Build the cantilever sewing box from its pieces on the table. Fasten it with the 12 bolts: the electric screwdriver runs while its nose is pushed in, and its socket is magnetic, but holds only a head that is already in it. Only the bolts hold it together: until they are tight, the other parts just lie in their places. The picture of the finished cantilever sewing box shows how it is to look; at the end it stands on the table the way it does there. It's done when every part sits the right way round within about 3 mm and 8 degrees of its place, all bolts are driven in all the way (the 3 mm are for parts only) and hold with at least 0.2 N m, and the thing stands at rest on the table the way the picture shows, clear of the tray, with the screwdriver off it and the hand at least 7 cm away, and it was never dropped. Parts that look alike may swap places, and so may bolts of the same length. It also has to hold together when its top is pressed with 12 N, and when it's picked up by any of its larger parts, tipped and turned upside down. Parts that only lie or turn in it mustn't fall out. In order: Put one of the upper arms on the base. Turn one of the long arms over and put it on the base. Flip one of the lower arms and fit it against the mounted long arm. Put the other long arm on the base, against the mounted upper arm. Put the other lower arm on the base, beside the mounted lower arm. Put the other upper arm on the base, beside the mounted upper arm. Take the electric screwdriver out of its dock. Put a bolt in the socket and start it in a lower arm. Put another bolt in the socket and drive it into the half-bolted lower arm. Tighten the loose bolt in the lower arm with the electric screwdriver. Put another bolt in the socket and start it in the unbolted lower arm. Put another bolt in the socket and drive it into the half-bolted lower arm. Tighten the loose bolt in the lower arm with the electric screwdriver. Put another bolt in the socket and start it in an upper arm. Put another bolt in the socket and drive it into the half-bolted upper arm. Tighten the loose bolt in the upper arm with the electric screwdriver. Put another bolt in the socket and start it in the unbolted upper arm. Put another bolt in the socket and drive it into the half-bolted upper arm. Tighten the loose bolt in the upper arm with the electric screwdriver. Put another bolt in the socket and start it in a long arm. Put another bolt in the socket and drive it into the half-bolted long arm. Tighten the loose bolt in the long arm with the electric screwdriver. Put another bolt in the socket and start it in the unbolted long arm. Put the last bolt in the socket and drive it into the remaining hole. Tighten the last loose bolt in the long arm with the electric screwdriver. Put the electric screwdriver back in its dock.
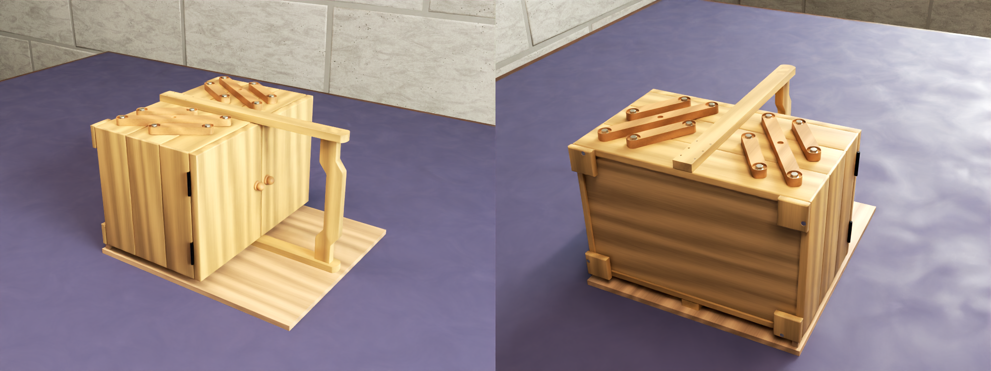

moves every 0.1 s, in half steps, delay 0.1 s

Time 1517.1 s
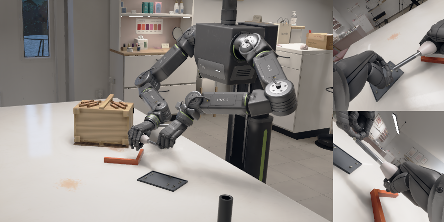C515 R476644634474587458448450430000t514539602i518546604m505527596r489539603l476540591e480603741 L502636612485597517575500566000t515465590i516455592m505463552r491463547l481465542e594579589

Ri499485493
hold
Rt501517492i498485493l501498499
Ri495483491
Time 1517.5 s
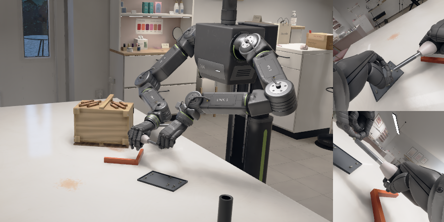C515 R476644634474587458448450430000t515539602i522544603m505527596r489539603l477540591e480603741 L502636612485597517575500566000t515465590i516455592m505463552r491463547l481465542e594579589

Rl501497499
Ri497485493
Rt502518492i499487494
hold
